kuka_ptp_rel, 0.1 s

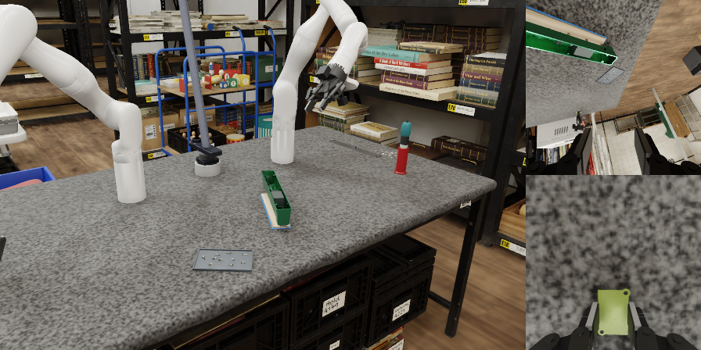R joints -66 47 -3 92 -6 38 67, 320 -794 27, 11 -1 -99, -2 -100 0, 29. L joints -59 21 -66 115 -46 44 -61, 458 132 336, 24 -77 -59, 96 11 26, 46. Camera 1412 -773 628, -75 55 -37, 59 81 1

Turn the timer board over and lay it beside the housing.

R: PTP_REL {A1 0.01, A2 -0.46, A3 0.01, A4 -0.10, A5 0.03, A6 0.56, A7 -0.07}
R: GRIP(0.0)
